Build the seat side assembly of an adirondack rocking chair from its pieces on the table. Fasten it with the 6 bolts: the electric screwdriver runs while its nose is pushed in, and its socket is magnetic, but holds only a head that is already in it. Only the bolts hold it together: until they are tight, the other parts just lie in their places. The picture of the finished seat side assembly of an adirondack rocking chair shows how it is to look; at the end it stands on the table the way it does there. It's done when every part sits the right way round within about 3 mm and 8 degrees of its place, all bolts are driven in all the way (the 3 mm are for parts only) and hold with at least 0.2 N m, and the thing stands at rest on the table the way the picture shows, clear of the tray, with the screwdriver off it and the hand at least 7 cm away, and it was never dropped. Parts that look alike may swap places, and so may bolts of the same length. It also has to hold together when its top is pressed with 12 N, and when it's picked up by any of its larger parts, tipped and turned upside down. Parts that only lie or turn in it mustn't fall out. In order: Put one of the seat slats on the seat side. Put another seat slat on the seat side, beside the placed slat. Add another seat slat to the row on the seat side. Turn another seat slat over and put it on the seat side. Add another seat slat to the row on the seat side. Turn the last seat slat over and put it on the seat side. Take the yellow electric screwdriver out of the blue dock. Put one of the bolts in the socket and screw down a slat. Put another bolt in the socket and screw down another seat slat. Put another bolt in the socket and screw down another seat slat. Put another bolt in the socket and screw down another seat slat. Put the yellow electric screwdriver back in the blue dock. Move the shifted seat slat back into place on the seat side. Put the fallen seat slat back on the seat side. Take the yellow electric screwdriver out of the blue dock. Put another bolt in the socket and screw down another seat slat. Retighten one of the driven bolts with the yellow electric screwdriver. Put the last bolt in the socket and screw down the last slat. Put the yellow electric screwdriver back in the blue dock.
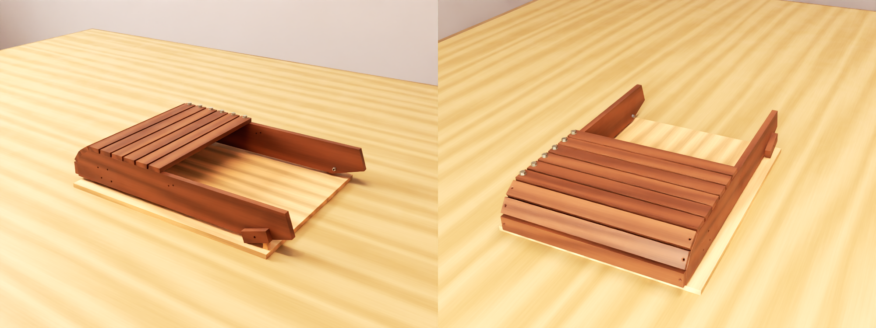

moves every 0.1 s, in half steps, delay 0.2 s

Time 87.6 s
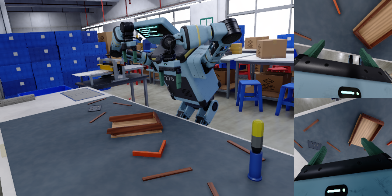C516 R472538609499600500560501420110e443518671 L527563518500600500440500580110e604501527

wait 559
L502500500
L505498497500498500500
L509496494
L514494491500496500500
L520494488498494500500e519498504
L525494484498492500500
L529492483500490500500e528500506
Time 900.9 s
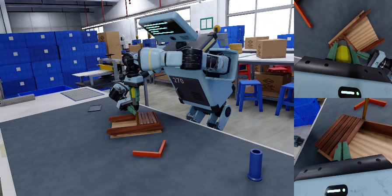C516 R478614566563550440431500427004e459588674 L481581529500600500433500575033e550529496

hold
hold
hold
hold
hold
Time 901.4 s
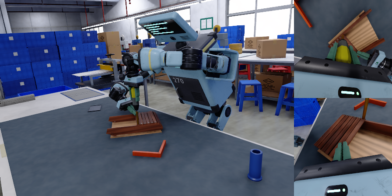C516 R478614566563550440431500427004e459588674 L481581529500600500433500575033e550529496

hold
hold
hold
hold
hold
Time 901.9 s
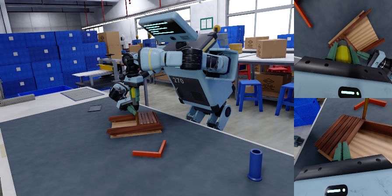C516 R478614566563550440431500427004e459588674 L481581529500600500433500575033e550529496

hold
hold
hold
hold
hold
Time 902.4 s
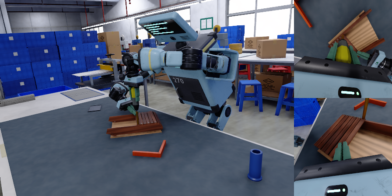C516 R478614566563550440431500427004e459588674 L481581529500600500433500575033e550529496

hold
hold
hold
hold
hold
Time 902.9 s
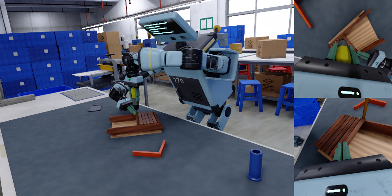C516 R478614566563550440431500427004e459588674 L481581529500600500433500575033e550529496

hold
hold
hold
hold
hold
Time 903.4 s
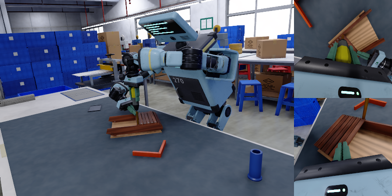C516 R478614566563550440431500427004e459588674 L481581529500600500433500575033e550529496

hold
hold
hold
hold
hold
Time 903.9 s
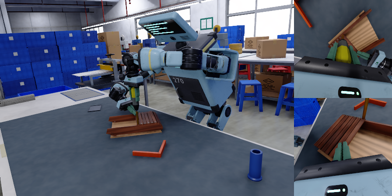C516 R478614566563550440431500427004e459588674 L481581529500600500433500575033e550529496

hold
hold
hold
hold
hold
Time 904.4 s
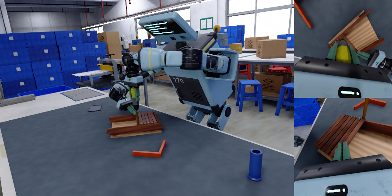C516 R478614566563550440431500427004e459588674 L481581529500600500433500575033e550529496

hold
hold
hold
hold
hold
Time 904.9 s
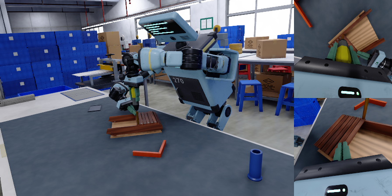C516 R478614566563550440431500427004e459588674 L481581529500600500433500575033e550529496

hold
hold
hold
L500506498
R498508502 L500500498
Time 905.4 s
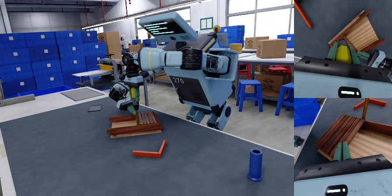C516 R478614566563550440431500427004e459588674 L481581529500600500433500575033e550529496

L500492500
L500486500
R500508500 L502480500
R500506502 L502470500
R495494505 L503462497
